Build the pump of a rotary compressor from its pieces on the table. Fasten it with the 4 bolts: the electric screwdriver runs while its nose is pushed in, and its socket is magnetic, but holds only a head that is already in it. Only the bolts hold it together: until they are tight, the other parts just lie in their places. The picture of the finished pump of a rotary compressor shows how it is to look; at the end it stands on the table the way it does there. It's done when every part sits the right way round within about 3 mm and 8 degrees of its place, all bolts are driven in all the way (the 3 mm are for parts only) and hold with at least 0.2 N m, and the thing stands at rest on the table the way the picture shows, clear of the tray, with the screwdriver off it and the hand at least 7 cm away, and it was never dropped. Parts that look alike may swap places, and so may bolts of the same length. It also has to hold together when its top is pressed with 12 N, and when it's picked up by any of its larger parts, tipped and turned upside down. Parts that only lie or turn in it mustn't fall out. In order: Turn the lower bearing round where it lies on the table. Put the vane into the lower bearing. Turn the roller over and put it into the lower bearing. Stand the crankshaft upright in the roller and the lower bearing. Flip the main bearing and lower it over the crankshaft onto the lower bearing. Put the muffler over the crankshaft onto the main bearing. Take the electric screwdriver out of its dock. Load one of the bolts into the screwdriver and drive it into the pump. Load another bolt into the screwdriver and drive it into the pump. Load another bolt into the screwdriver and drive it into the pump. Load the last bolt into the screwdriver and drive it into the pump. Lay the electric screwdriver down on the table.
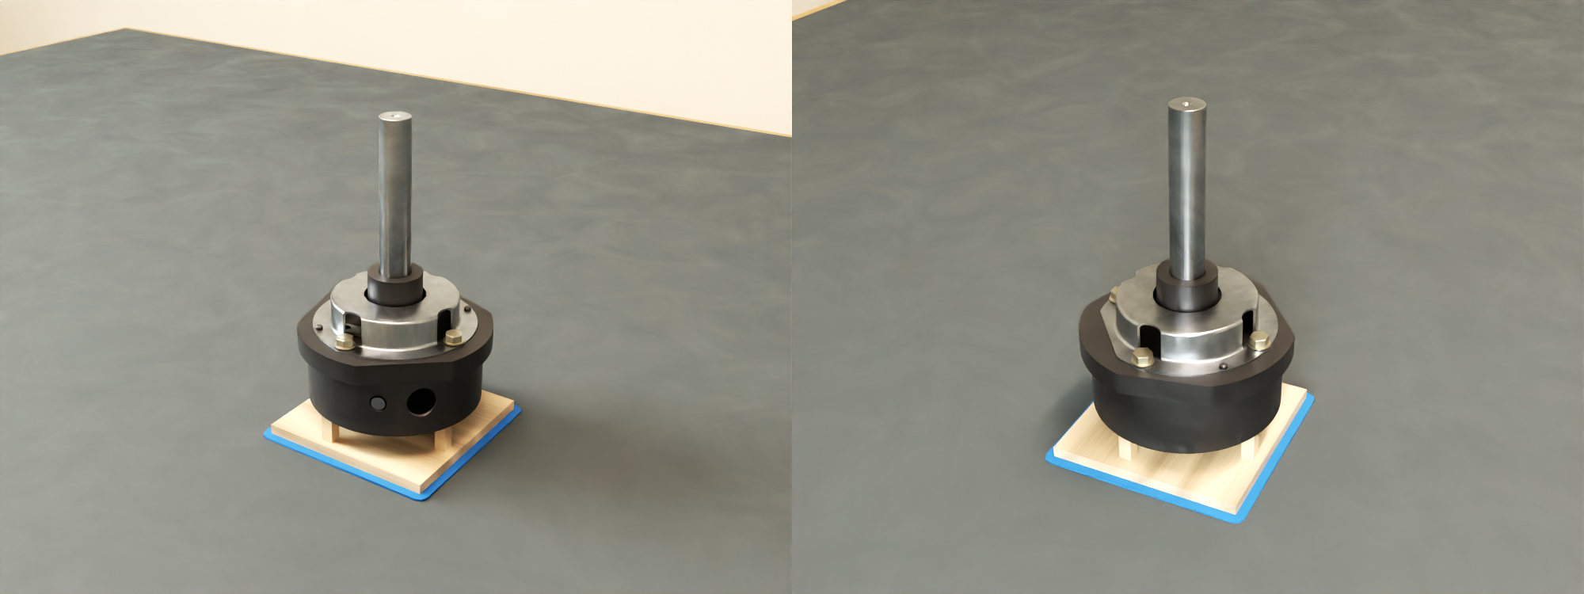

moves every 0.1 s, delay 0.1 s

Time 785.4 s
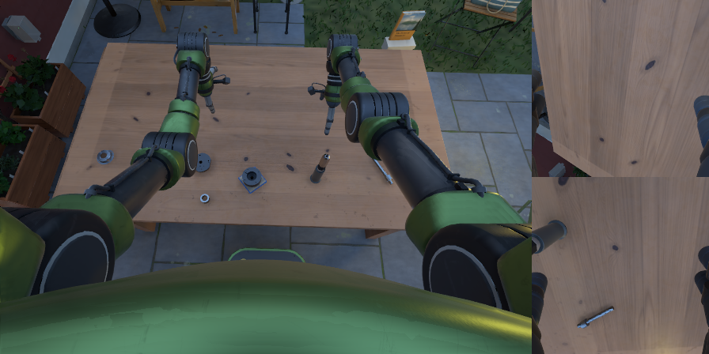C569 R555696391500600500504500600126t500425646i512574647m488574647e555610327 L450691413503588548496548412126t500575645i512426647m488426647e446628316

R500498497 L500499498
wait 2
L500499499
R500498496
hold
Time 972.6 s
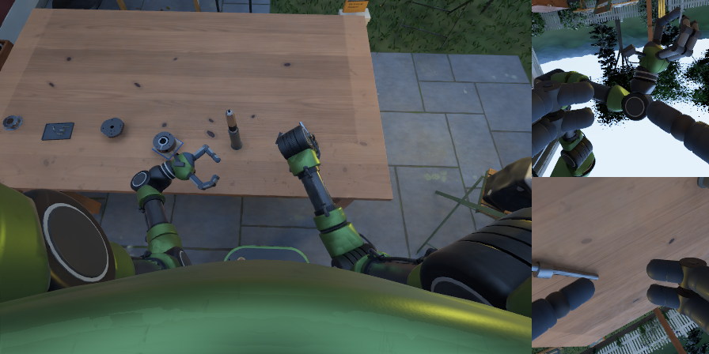C569 R521700357478580556409462518040t500471629i512528630m488528631e552653250 L461688328600499491509476597040t500529630i512472631m488472630e444654248

R501525499e498575506 L500526500e507575487
R501519499e497570506 L500520500e507570487
R500512499e497562506 L500513500e507562487
R500506499e498552506 L500507500e506552489
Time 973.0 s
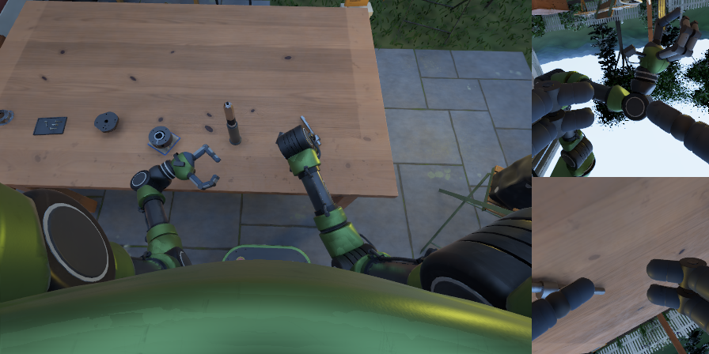C569 R525699360478580556409462519040t500471629i512528630m488528631e554656252 L465687331599499490510476597040t500529630i512472631m488472630e447656251

Re498542505 Le505542491
Re498532504 Le504532493
hold
hold
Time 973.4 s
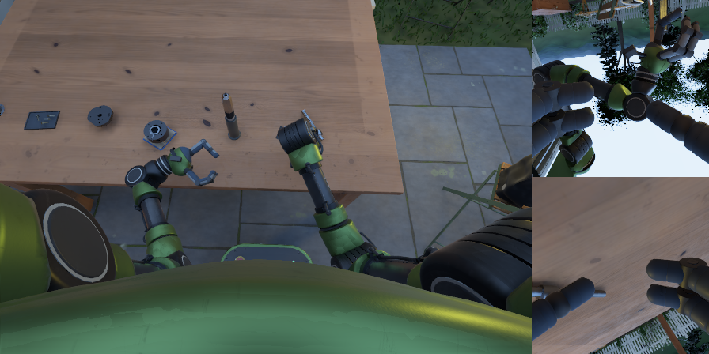C569 R524689357478580556409462518040t500471629i512528630m488528631e554655251 L464677328599499489510476597040t500529630i512472631m488472630e448655245

hold
hold
hold
hold
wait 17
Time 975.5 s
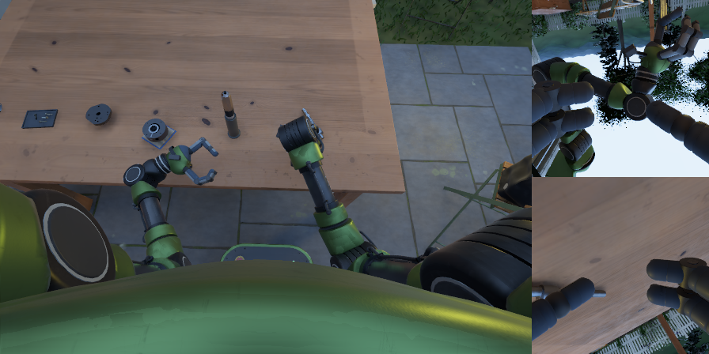C569 R522686358478580556409462518040t500471629i512528630m488528631e552652253 L462674329599499490510476597040t500529630i512472631m488472630e446653246

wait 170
R501500497 L502500500501500501500
R503500494 L506501501501501503500
R505501488 L514503504502502506500
R509502480 L523504507504503509500
R512503472499500500500 L532507511507505514500i500501500
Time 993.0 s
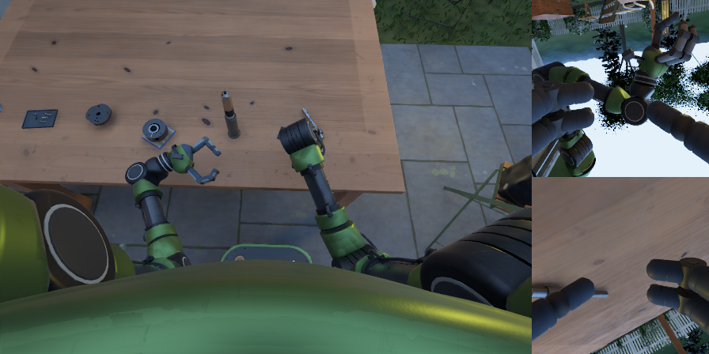C569 R523687355478580556409462518040t500471629i512528630m488528631e553653250 L465675331599505488513475596040t500529630i512472631m488472630e446653246

R516503463 L542510514509506518500
R518502458499500499500 L549512516511507522500t500499500
R519502455499500499500 L555514518512508524500
R518501457498500499500 L557515520513508525500i500501500m500501500
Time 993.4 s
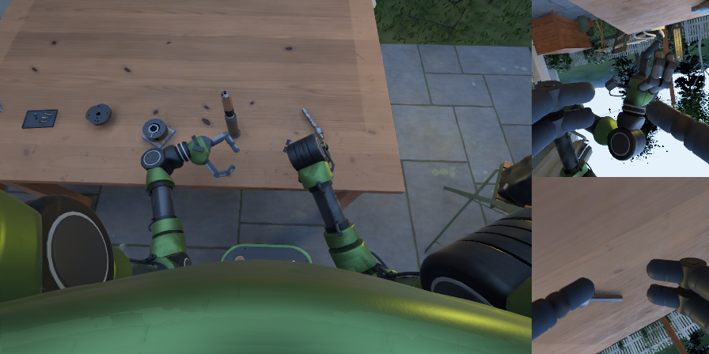C569 R529688342478581555409463518040t500471629i512528630m488528631e559652237 L481680336594529482527469591039t500528630i512472631m488472630e445653248

R516501463 L558516521513509526500
R513500471 L558515523514509526500t500498500
R509500480 L557514525515509526500t500499500i500501500
R506499487 L556513528515509525500t500498500m500501500
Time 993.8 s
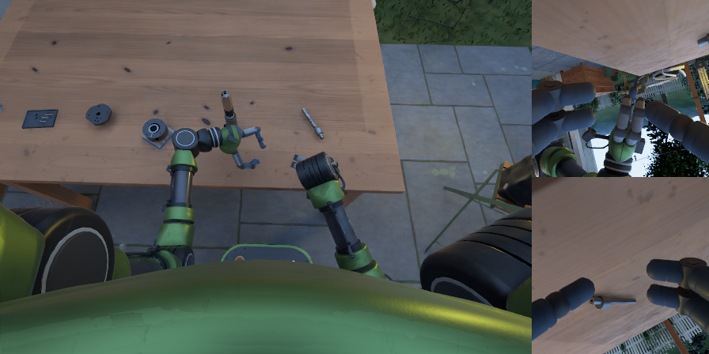C569 R533688332479581554409464519040t500471629i512528630m488528631e563650228 L500686344579558478547467582037t500527629i512473631m488473630e444653255

L555512531515510525500t500499500
L554511535514510525500i500501500m500501500
L553509538514510525500
L551507540514510525500
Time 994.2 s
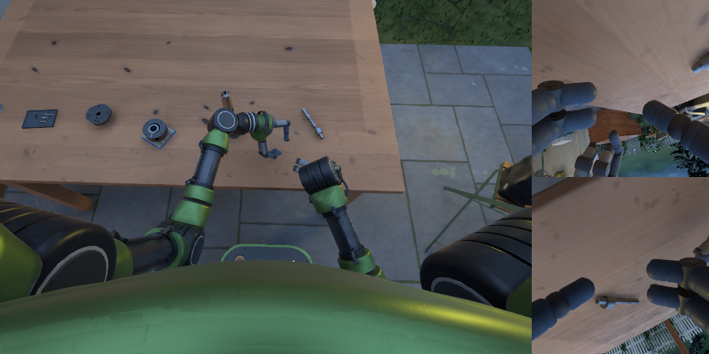C569 R534688330479581554409464519040t500471629i512528630m488528631e563650226 L516690353559578481563470571035t500526629i512474631m488474630e448651266

L550507541513511525500
L547506542513512526500
L545506541512512526500
L539504537511511524500
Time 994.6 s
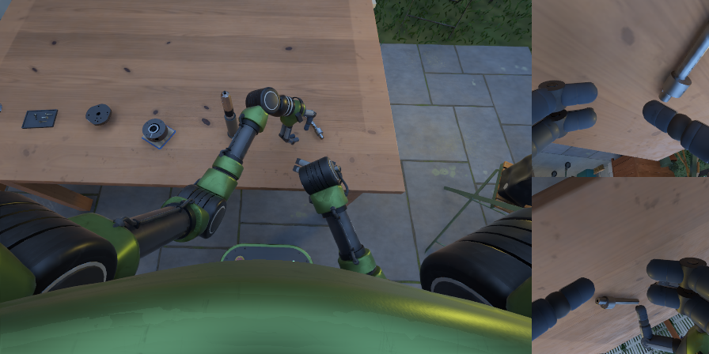C569 R534688330479582554409464519040t500471629i512528630m488528631e563650226 L532694368531594487579482558035t500526629i512474631m488474630e460644285

L533501531510510521500
L524499522508508517500
L516498514506506512500
L509499507504504508500
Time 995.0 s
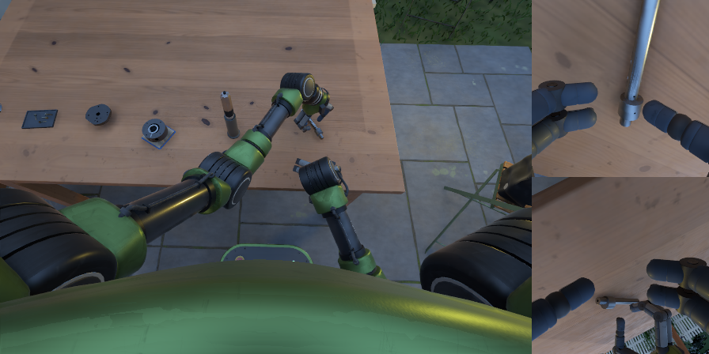C569 R534688330479581554409464519040t500471629i512528630m488528631e563650225 L543695378505600495588498547035t500526629i512474631m488474630e477630301

L504499504503502504500
L501499501
hold
hold
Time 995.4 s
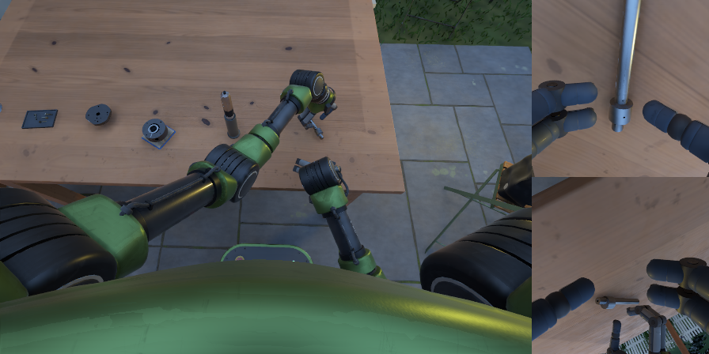C569 R534688330479581554409464519040t500471629i512528630m488528631e563650225 L544695379501600498589500545035t500526629i512474631m488474630e479628302

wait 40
Lt500499500i500502500m500501500
L499502500t500498499i500502499
L500506501t500495498i500503499m500503499
L500512502t500491496i500507498m500507498
L499517502501499500500t500487493i500510496m500510496
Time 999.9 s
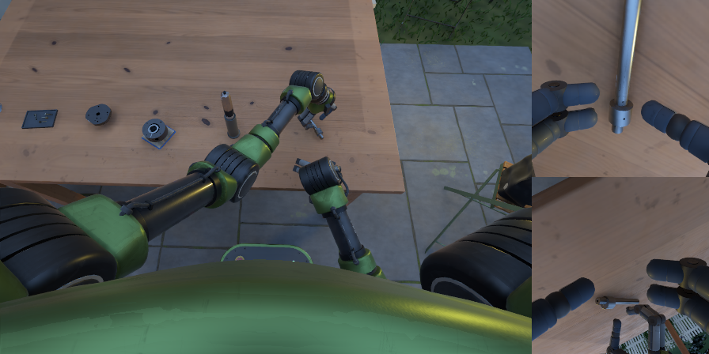C569 R534688330479581554409464519040t500471629i512528630m488528631e563650226 L544696380501600498589500545031t500524629i512476630m488475630e479628302

L499520502t500488494i500510496m500510496
L499519501t500491496i500508497m500508497
L499515500t500508507i500496504m500496504
L499511499
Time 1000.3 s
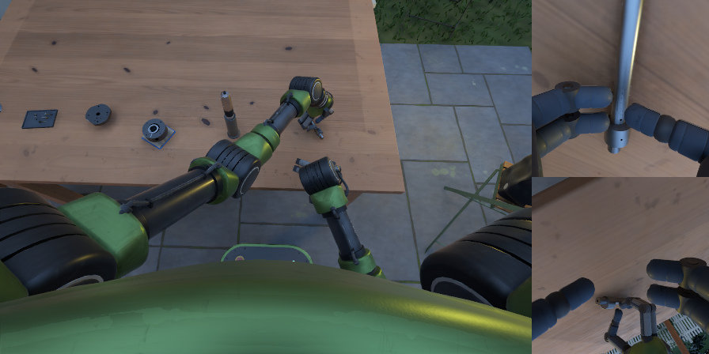C569 R534688330479581554409464519040t500471629i512528630m488528631e563650225 L544703381501600498589500546006t500510622i512487626m488487626e481626304

Lt500510506m500494504
Li500497501
hold
hold
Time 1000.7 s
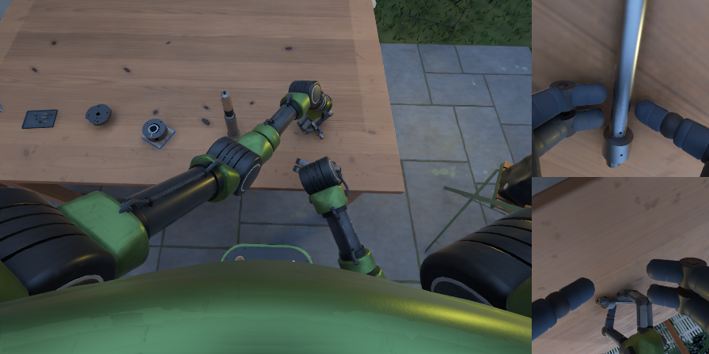C569 R534688330479581554409464519040t500471629i512528630m488528631e563650225 L544706381502600499589499546023t500520629i512480631m488480631e481625305

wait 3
L499500499t500501501
L498501499t500502501
hold
Lt500501501i500501500m500501500
Lt500496500i500505500m500505500
L499502499
Lt500495500i500505500m500505500
L498501498t500495500i500505500m500505500
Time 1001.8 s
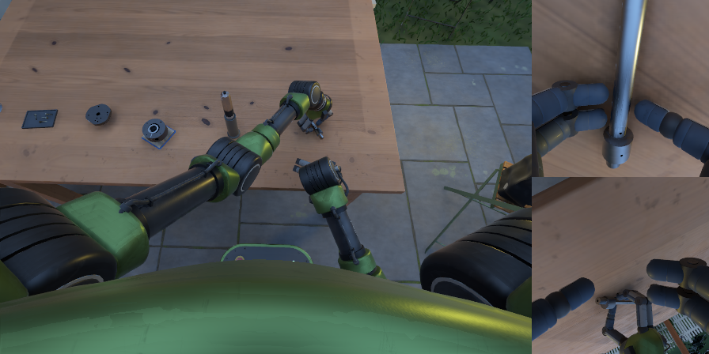C569 R534688330479581554409464519040t500471629i512528630m488528631e563650226 L544706381502600499589499546018t500519629i512484631m488484631e481625305

Li500505500m500505500
Lt500496501i500505500m500505500
Lt500499500i500501499m500501499
L498502498t500494496i500504497m500504497
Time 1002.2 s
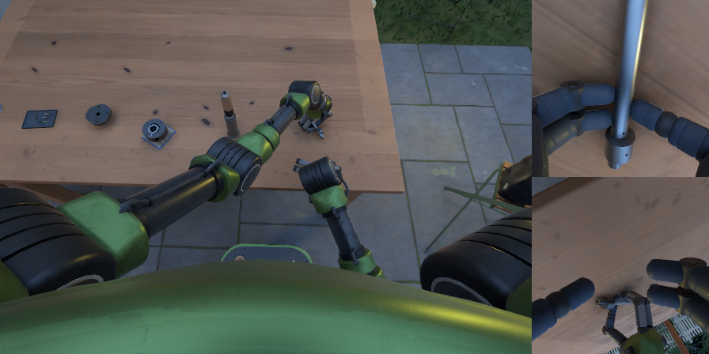C569 R534688330479581554409464519040t500471629i512528630m488528631e563650226 L544705381502600499589499546011t500516630i512488631m488488631e481625305

Lt500489493i500507495m500507495
Lt500486491i500509494m500510494
Lt500488493i500509495
hold
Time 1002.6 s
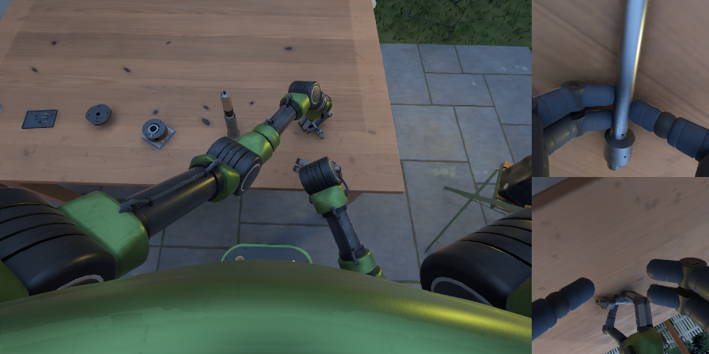C569 R534688330478581554409464519040t500471629i512528630m488528631e563650226 L544706381502600499589499546008t500514628i512489630m488488630e481625305

hold
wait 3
Le500503500
hold
hold
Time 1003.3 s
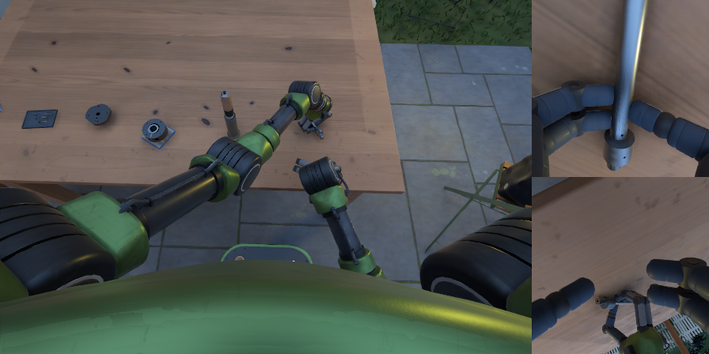C569 R534688330479581554409464519040t500471629i512528630m488528631e563650226 L544706381501600499589499546008t500514627i512489630m488488630e481626305

hold
hold
hold
hold
hold
Lt500489494
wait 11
Lm500510494
hold
hold
hold
hold
hold
hold
hold
hold
hold
Lt500490495
hold
hold
hold
hold
Li500510495
hold
hold
hold
hold
hold
L500499499
L500497499
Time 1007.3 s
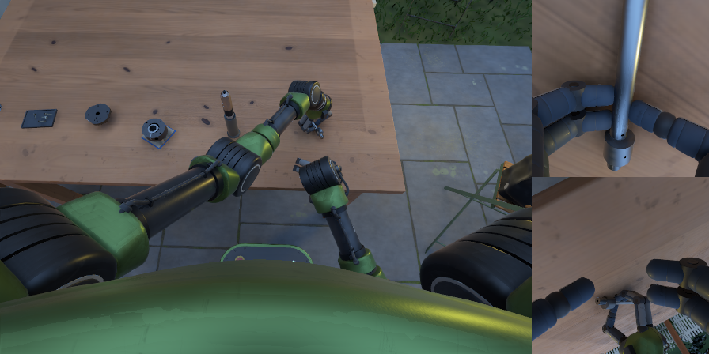C569 R534687330479581554409464519040t500471629i512528630m488528631e563650226 L544705381501600499589499546008t500514628i512489630m488488630e481625305

L500494499
L500489499
L501480501
L501473501
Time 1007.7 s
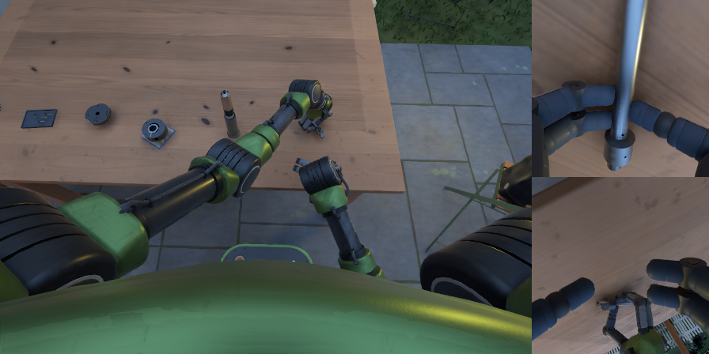C569 R538687329479582554409464519040t500471629i512528630m488528631e566650224 L548704379501600498589500545008t500514628i512489630m488488630e484626303

L501465501
L500461500
L499460500
L499463499
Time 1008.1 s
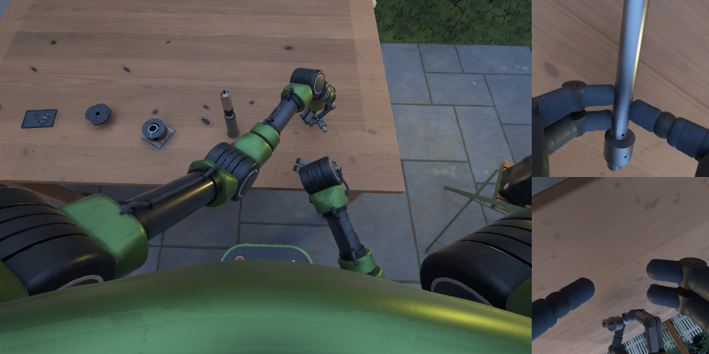C569 R534687330478581554409464519040t500471629i512528630m488528631e563650225 L544693381502600499589499546008t500514628i512489630m488488630e479628302

L498471499
L498479499
L499488499
hold
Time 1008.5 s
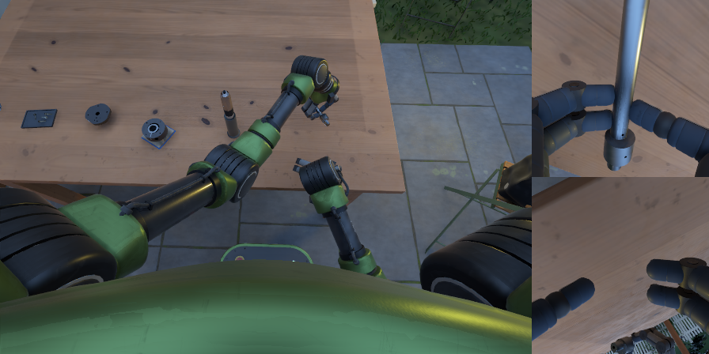C569 R534687330478581554409464519040t500471629i512528630m488528631e563650226 L544684381501600499589499546008t500514628i512489630m488488630e479628302

L499497499
hold
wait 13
L500496499
L500492499
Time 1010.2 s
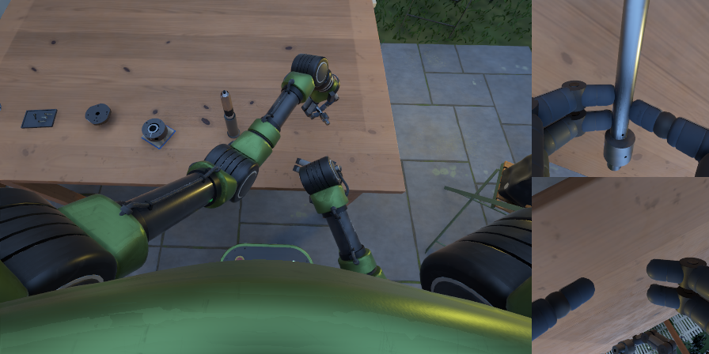C569 R534687330479581554409464519040t500471629i512528630m488528631e563650225 L544683381501600498589500546008t500514628i512489630m488488630e479628302

L501485500
L501475501
L501463501
L500451500
